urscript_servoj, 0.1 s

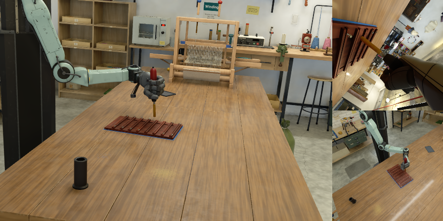R joints -84 15 80 -87 -78 -5, 386 470 168, 86 -51 -4, 51 86 -2, 0, tips 44 78 122, 27 51 78, 7 49 78, -13 43 74. Torso joints 640. Base. Camera 1913 -158 566, -87 40 -28, 40 91 7
servoj([-1.4741, 0.2565, 1.3913, -1.5114, -1.3615, -0.0811])
rq_move(255)
set_thumb([0.044, 0.078, 0.122])
set_index([0.027, 0.051, 0.078])
set_middle([0.007, 0.049, 0.078])
set_ring([-0.013, 0.043, 0.074])
set_torso([0.640])
set_base([0.000, 0.000, 0.0000])

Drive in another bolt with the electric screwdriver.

servoj([-1.4818, 0.2495, 1.4443, -1.4370, -1.3944, -0.1856])
set_thumb([0.041, 0.084, 0.118])
set_index([0.028, 0.055, 0.066])
set_middle([0.007, 0.050, 0.073])
set_ring([-0.014, 0.050, 0.063])
set_base([0.000, 0.000, 0.0001])
